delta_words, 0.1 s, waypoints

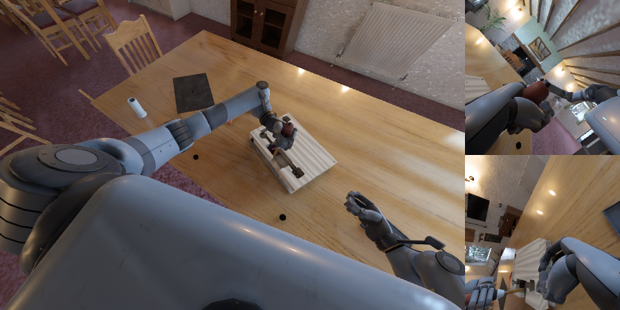R 377 527 124, -75 -1 67, 55 57 62, 0, tips 18 39 107, 24 50 109, 6 43 72, -13 41 64. L 159 436 250, -25 -3 -97, -97 4 25, 0, tips 38 -59 105, 24 -37 71, 6 -36 70, -12 -32 65. Base. Head 21 62. Camera 649, 0 88 47, 100 0 0

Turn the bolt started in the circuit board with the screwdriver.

R right 0 tipaway 0t500500500i500500500m500500499r500500500 L down 1 tipleft 1t498495497i500493485m501490488r500489487 B500500500
